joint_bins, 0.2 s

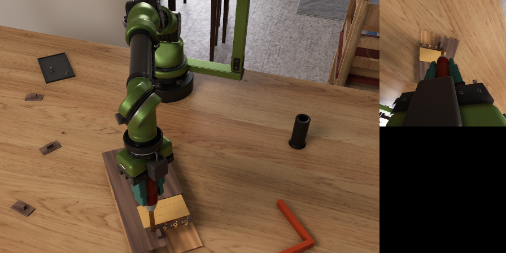R joints -10 51 16 44 -44 101 -71, 550 161 176, 2 2 -100, 87 -50 1, 31. Camera 1050 395 856, -70 -21 -68, -29 96 1

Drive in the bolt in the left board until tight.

143 104 139 175 149 80 150 1
